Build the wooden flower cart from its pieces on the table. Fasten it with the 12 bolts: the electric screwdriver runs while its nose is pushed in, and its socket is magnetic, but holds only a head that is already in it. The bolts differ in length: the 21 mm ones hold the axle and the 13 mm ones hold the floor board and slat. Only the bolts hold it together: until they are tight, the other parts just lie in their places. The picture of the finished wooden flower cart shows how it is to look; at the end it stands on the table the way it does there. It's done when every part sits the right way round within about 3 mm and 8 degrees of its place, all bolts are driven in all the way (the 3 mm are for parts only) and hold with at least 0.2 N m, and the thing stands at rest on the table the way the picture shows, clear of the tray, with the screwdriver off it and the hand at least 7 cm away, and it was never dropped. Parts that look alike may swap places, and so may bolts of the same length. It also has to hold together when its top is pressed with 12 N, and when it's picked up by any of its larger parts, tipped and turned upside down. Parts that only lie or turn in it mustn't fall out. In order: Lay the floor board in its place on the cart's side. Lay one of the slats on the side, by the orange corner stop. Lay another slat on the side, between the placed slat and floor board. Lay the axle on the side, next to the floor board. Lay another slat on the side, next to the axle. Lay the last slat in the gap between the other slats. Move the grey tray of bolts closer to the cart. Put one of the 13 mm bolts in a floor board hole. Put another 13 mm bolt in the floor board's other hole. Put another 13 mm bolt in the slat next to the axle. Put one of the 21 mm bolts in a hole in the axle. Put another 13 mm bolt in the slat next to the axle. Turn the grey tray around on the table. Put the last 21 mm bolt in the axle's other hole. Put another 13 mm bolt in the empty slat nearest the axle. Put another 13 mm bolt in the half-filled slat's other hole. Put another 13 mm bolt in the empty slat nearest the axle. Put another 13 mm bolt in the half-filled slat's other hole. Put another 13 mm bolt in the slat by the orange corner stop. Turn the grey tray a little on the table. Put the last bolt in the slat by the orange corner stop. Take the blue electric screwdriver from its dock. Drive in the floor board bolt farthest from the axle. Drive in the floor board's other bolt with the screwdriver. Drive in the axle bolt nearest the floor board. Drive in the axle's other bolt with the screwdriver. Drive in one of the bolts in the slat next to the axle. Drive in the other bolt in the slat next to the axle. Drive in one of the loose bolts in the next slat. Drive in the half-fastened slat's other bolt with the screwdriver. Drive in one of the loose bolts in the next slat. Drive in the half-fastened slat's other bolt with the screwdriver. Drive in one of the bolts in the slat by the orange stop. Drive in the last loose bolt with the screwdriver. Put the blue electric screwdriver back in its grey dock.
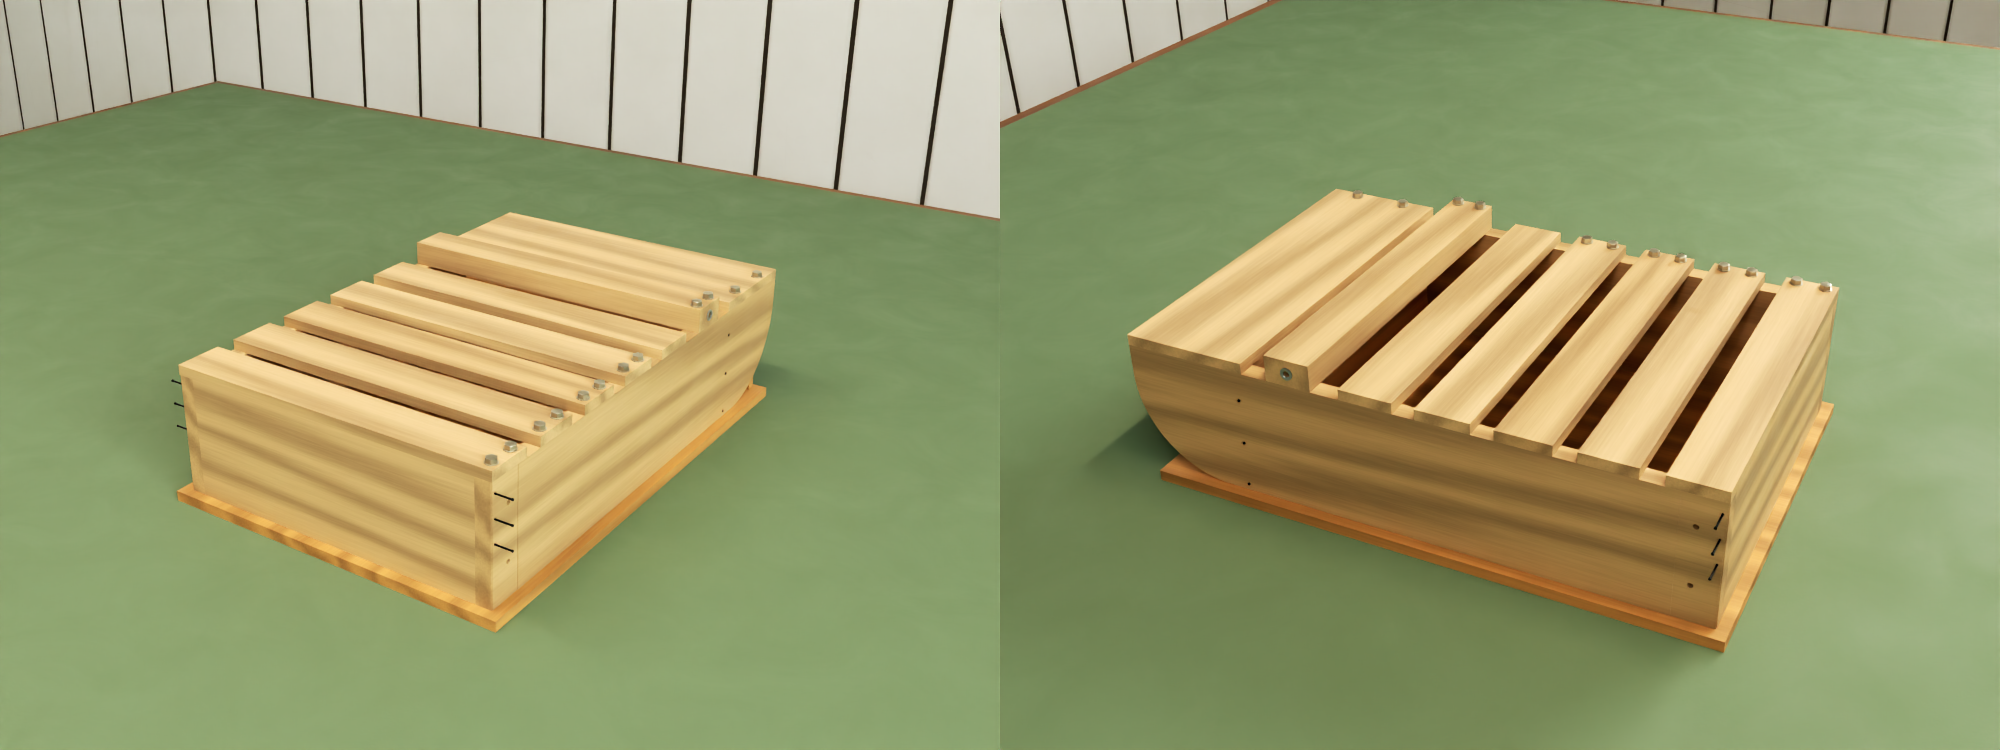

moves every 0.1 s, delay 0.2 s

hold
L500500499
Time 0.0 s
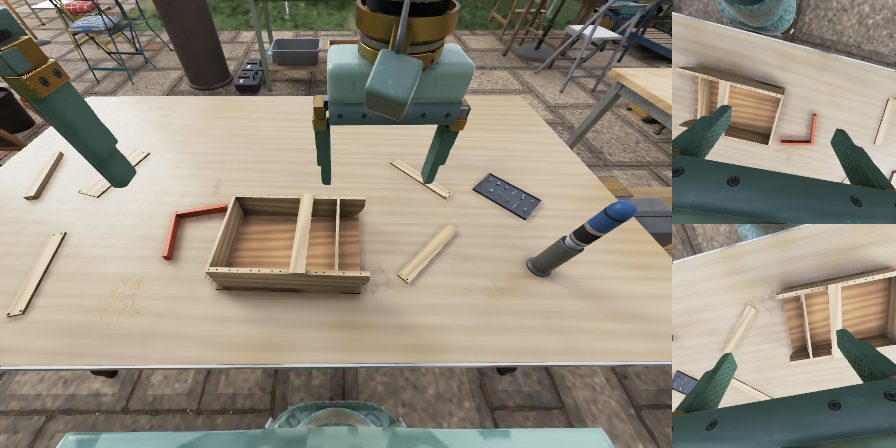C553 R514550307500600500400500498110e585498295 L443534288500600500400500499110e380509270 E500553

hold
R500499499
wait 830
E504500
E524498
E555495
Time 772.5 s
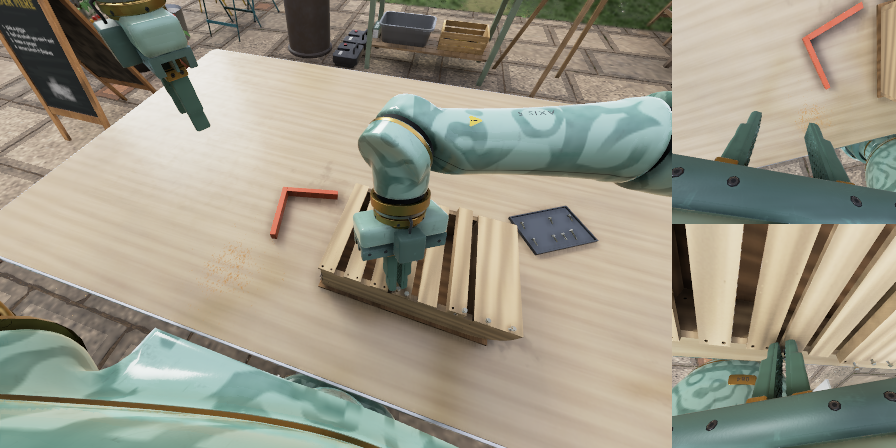C557 R522591283511592461598496520006e584529283 L444554336500600499567500426049e384510297 E518557

hold
hold
R500500500500500500505
hold
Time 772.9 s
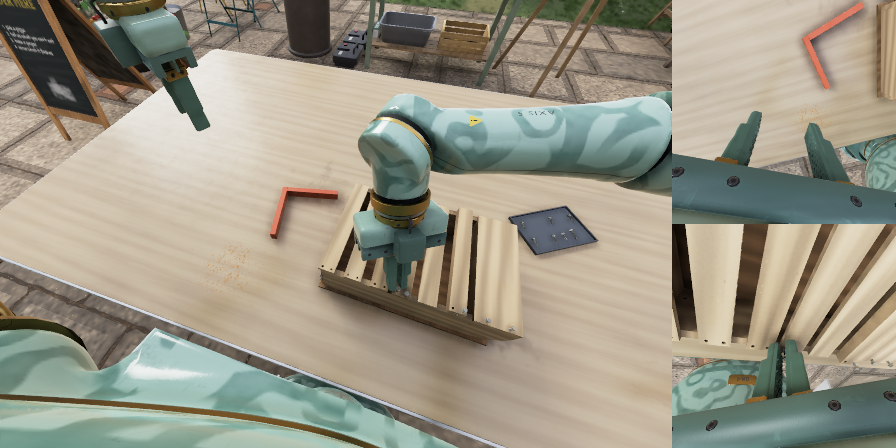C557 R522591283511592461598496520006e584529283 L444554336500600499567500426049e384510297 E518557

hold
R500499499
hold
hold
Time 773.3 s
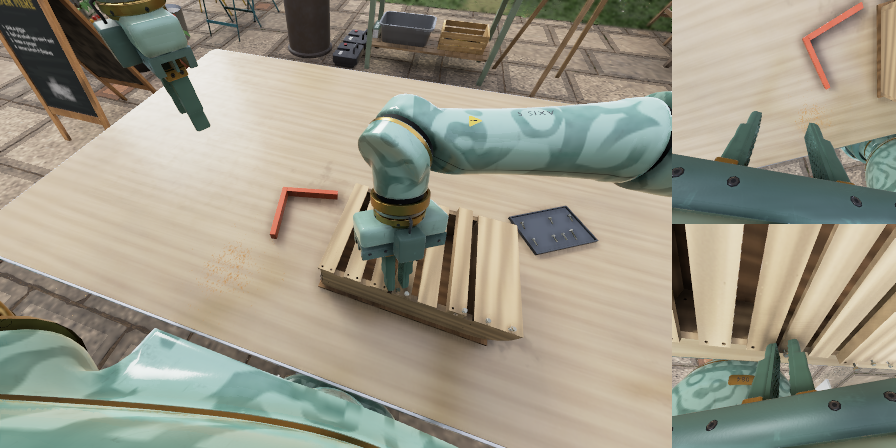C557 R522591283511592461598496520011e584529283 L444554336500600499567500426049e384510297 E518557

hold
R499498499
R499495499
R499492499
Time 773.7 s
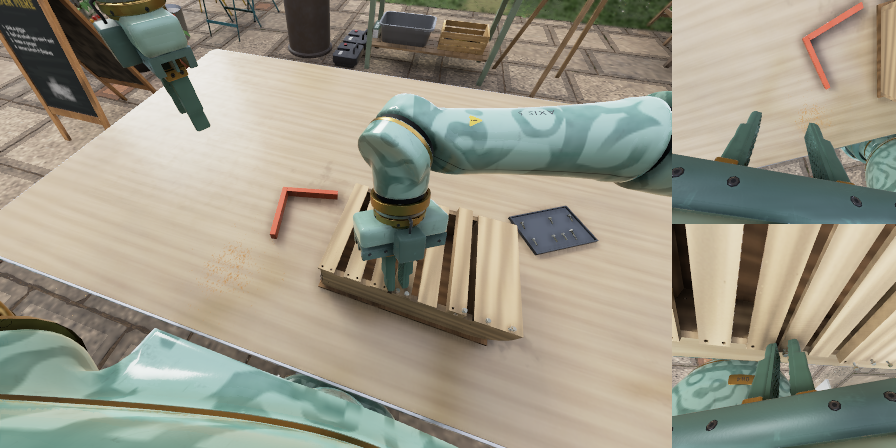C557 R522591283511592461598496520011e584529283 L444554336500600499567500426049e384510297 E518557

R500490499
R501490499
R501492499
R501491500
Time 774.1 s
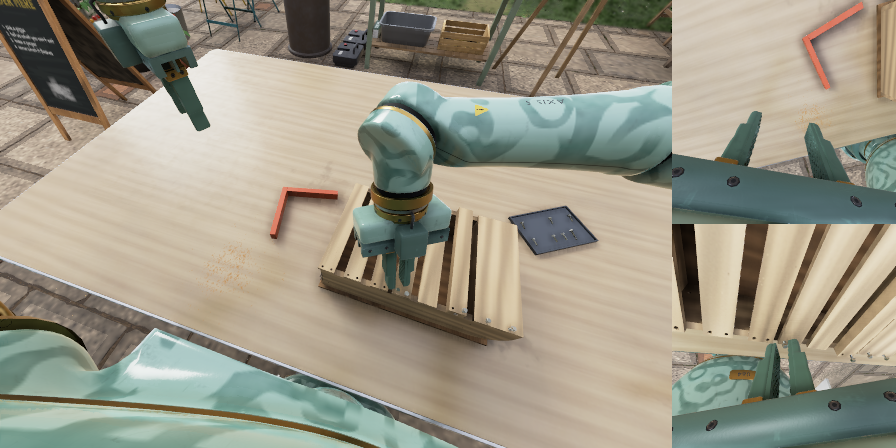C557 R522587283511592461598496520011e584526283 L444554336500600499567500426049e384510297 E518557

R501488501
R501486500
R501486499
R500489499
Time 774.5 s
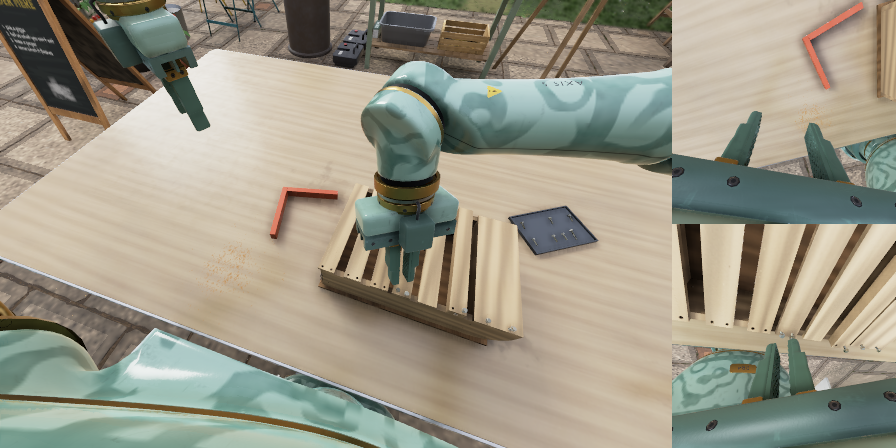C557 R522583283511592461598497520011e585523283 L444554336500600499567500426049e384510297 E518557

R499493500
R499496500
hold
hold
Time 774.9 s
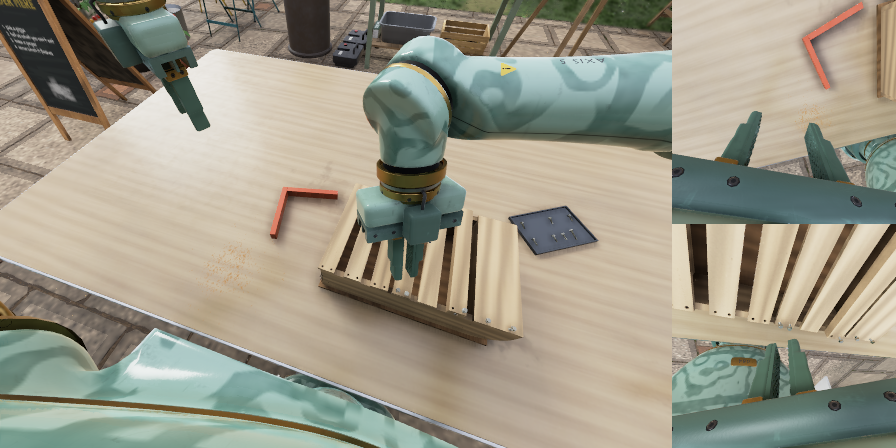C557 R522579283511592461598497520011e584521282 L444554336500600499567500426049e384510297 E518557

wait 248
R502498500
R503495500500499500500
R508493503501496502500
R516491506502492504500
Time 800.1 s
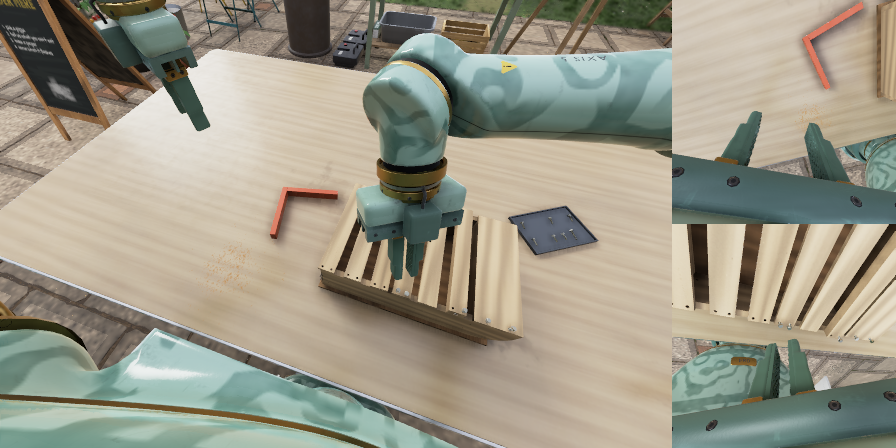C557 R523579284511592461598496520011e585520282 L444554336500600499567500426049e384510297 E518557

R526493511502488505500
R535497515502484507500
R541500517503481508500
R546502517504479508503
